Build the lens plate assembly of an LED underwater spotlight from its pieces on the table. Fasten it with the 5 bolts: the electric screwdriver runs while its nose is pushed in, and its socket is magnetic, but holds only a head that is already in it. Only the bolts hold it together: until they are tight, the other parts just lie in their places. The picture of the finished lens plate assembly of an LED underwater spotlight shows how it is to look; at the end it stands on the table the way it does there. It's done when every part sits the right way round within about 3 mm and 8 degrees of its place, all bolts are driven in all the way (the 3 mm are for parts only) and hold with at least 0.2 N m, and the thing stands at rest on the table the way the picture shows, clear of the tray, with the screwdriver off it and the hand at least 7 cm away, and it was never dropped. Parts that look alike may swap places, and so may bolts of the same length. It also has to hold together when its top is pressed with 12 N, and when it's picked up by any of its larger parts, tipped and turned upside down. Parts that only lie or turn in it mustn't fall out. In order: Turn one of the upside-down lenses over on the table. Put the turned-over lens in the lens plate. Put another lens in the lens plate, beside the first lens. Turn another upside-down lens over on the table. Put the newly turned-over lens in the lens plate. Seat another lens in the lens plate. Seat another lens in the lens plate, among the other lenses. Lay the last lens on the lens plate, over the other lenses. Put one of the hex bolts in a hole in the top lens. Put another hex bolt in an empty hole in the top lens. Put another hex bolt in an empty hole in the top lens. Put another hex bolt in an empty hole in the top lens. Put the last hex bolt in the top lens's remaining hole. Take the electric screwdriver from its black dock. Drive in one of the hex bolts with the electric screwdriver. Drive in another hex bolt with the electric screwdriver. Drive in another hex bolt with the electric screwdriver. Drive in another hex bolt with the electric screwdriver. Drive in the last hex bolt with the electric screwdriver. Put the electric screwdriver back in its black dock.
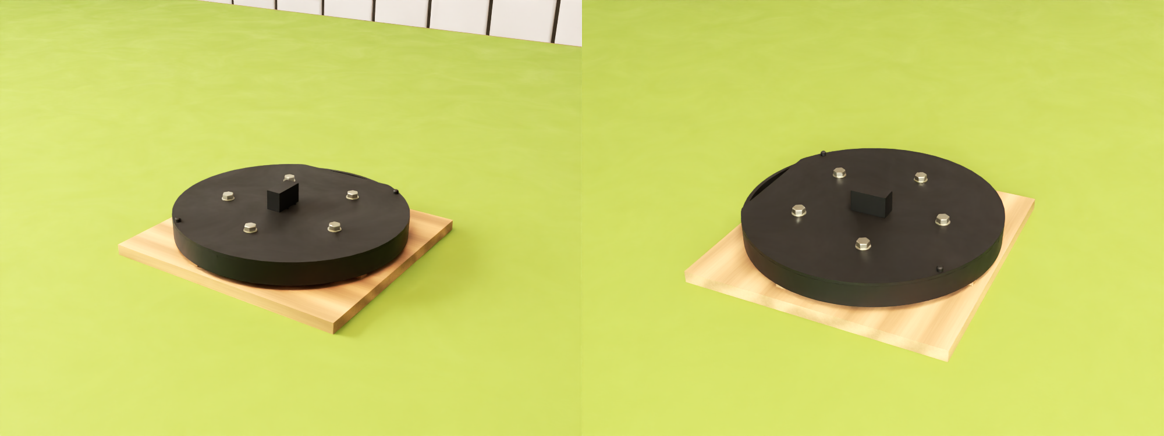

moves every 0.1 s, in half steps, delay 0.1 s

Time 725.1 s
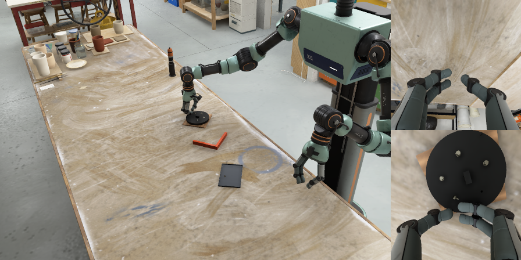C535 R477769684503600504442505419008t500487629i512512630m488512631e553696688 L579720483473593474562496422017t500518646i512484646m488484646e662707513

R502494501
hold
hold
hold
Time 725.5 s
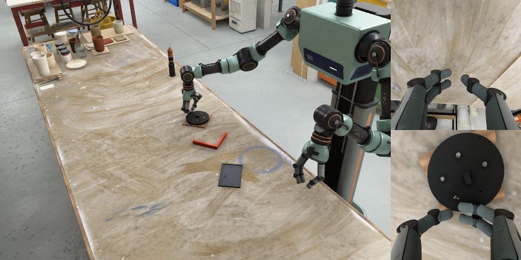C535 R477768684503600504442505419008t500487629i512512630m488512631e553696689 L579720483473593474562496422017t500518646i512484646m488484646e662707513

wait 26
R502498501500496500500
R504502499500486500500
R507506498502476501500
R507508498502478501500
R503506499499488502500
